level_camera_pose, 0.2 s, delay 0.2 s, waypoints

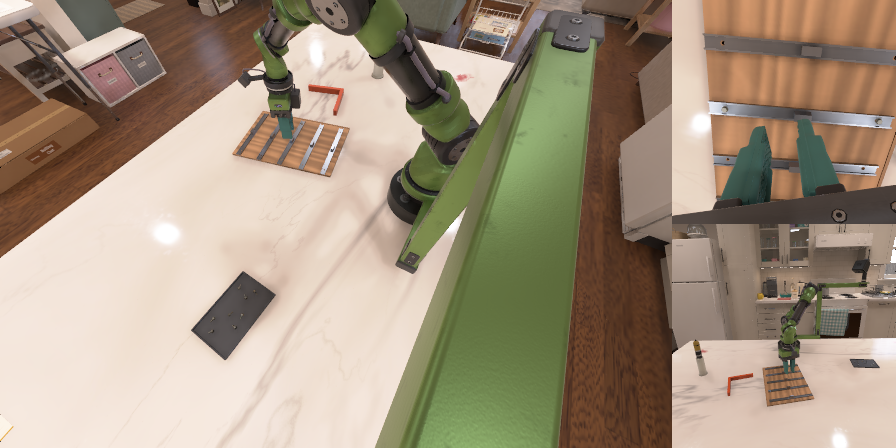R -138 462 578, -2 100 0, 2 0 100, 26. Camera 530, 0 87 50, 100 0 0
R465616395498600500502500600026

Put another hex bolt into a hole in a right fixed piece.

R465616385497600498438500578026
